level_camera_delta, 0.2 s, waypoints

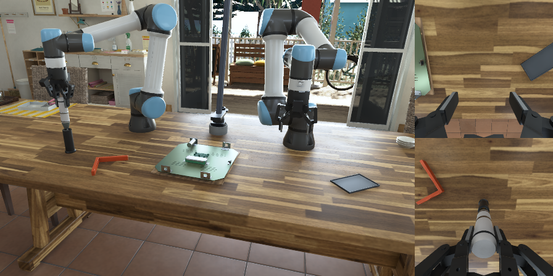R -624 343 1289, 0 100 1, -97 -1 26, 35. L 322 378 1055, 0 100 -1, 97 0 -26, 85. Camera 1338, 0 37 93, 100 -1 0

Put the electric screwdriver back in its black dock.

R500514501500500500488 L500500500
